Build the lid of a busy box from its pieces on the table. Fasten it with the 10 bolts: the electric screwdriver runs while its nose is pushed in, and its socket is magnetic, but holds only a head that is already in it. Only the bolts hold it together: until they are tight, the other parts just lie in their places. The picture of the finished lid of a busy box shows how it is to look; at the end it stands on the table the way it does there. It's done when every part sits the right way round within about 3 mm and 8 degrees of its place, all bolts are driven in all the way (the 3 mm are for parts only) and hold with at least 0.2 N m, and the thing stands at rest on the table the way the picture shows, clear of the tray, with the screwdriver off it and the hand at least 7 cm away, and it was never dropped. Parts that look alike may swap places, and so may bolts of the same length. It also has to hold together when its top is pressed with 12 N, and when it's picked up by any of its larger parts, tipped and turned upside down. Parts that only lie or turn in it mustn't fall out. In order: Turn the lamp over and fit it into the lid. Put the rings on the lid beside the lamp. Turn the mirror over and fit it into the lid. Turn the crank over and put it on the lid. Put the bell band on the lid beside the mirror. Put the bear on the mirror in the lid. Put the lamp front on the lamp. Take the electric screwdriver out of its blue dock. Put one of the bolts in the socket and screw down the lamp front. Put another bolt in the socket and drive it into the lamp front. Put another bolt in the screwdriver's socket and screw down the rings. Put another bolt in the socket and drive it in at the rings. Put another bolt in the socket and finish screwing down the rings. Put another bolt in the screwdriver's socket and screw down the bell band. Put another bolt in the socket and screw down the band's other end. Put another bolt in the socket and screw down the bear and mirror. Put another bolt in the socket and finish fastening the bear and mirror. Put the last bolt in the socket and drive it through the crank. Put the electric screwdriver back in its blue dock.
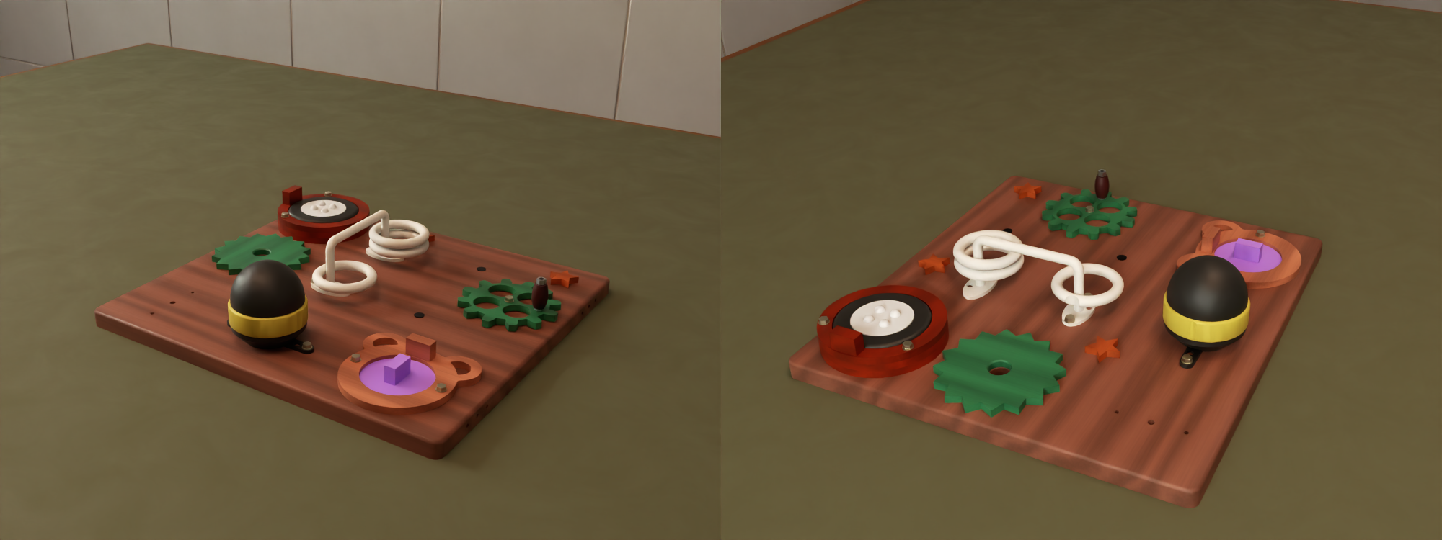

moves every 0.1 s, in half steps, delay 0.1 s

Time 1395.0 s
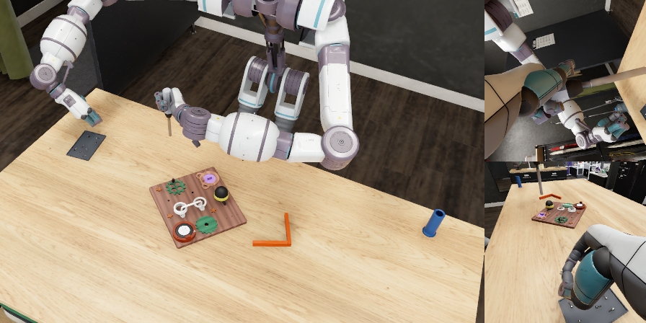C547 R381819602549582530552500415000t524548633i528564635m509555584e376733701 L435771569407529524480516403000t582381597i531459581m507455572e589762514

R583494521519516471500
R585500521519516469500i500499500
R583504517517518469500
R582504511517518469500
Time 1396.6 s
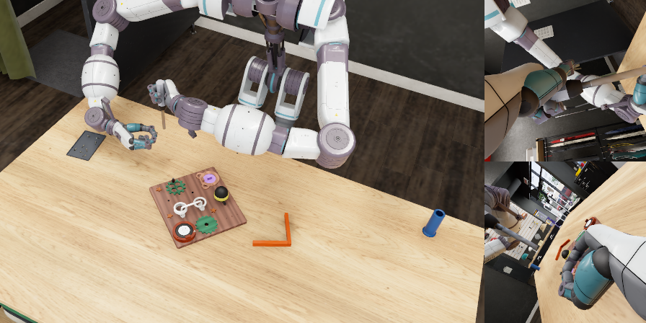C547 R439818577599502514514507401000t524549632i528564635m509555584e382759692 L428763571406529517487515402000t582381597i531459581m507455572e585757512

R525506469502508486500 L468460513498490498500
R517504481502506492500 L480472507500492500500
R510502490 L490486502
L498494500
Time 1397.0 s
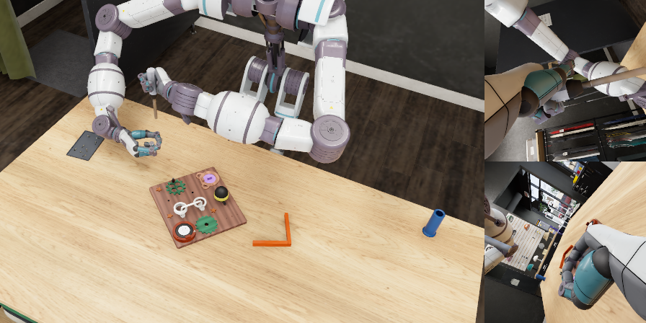C547 R443818571599493509510508401000t524549632i528564635m509555584e384766689 L422756573405529510494515401000t582381597i531459581m507455572e578748509

R500498500500502500500
hold
R500500500
hold
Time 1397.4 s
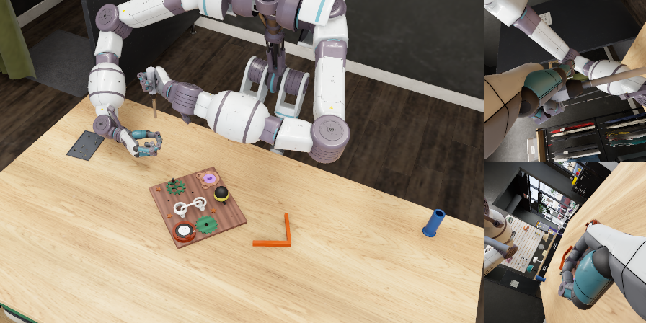C547 R444818571599493508509508401000t524549632i528564635m509555584e385766689 L422755573405529510494515401000t582381597i531459581m507455572e578748509

hold
Rt501502499
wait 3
Ri500498499
hold
hold
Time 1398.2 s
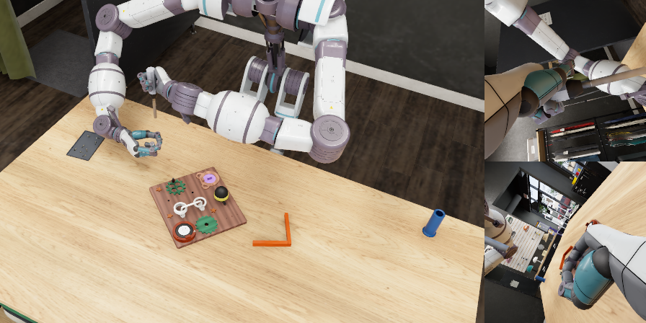C547 R444818571599493508509508401000t525549632i528564635m509555584e385766689 L422755573405529510494515401000t582381597i531459581m507455572e578748509

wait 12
Rt501502500
hold
hold
hold
